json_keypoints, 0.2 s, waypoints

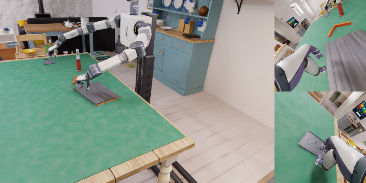R 673 -543 38, 0 0 -100, 99 -16 0, 6, tips 17 32 106, 18 63 107, 6 43 74, -10 40 66, -21 39 59. L 628 330 82, 3 -17 -98, -44 88 -17, 36, tips 15 -21 125, 23 -72 125, 6 -73 126, -10 -40 66, -21 -39 60. Base. Camera 994 1580 733, -49 -74 -46, -85 52 6
{"right": {"points": [672.8, -542.6, 158.4, 660.1, -541.1, 38.4, 686.1, -545.3, 38.4], "thumb": [17.5, 31.7, 106.2], "index": [18.2, 62.8, 107.4], "middle": [6.3, 43.2, 74.0], "ring": [-9.7, 40.5, 66.1], "little": [-20.8, 38.9, 59.4]}, "left": {"points": [625.1, 351.3, 199.7, 616.0, 355.3, 76.8, 640.6, 305.5, 86.3], "thumb": [15.2, -21.0, 124.6], "index": [23.1, -72.0, 124.9], "middle": [6.2, -72.7, 125.6], "ring": [-9.9, -40.0, 66.3], "little": [-20.9, -38.8, 59.8]}, "base": [0.0, 0.0, 0.000]}

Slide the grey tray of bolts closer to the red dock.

{"right": {"points": [678.3, -520.2, 140.4, 665.4, -518.6, 20.4, 691.6, -522.9, 20.4], "thumb": [17.4, 31.6, 106.3], "index": [18.1, 62.8, 107.4], "middle": [6.3, 43.3, 74.2], "ring": [-9.7, 40.0, 65.8], "little": [-20.6, 39.0, 58.8]}, "left": {"points": [625.3, 351.4, 199.8, 616.4, 355.2, 76.9, 640.7, 305.9, 86.3], "thumb": [15.4, -21.1, 124.6], "middle": [6.2, -72.8, 125.7], "ring": [-10.0, -40.0, 66.4], "little": [-20.8, -38.7, 59.7]}, "base": [0.0, 0.2, 0.000]}
